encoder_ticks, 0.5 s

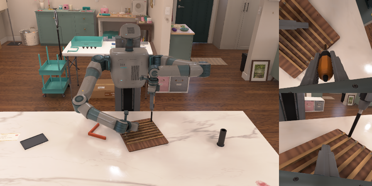R joints 70 20 -84 75 -46 90 -97, 482 20 790, -76 46 -46, 52 86 0, 0. L joints 102 36 -90 128 -78 90 -19, 452 130 916, 0 1 -100, -93 36 0, 27. Torso joints 583. Base. Camera 1933 -155 1775, -88 12 -45, 12 99 3
2843,2273,1087,2902,1527,3077,940,0,3207,2460,1022,3506,1156,3069,1833,27,583,0,0,2048

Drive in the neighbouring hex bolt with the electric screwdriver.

2842,2273,1085,2903,1521,3074,941,0,3201,2461,1019,3507,1147,3065,1833,17,582,0,0,2048
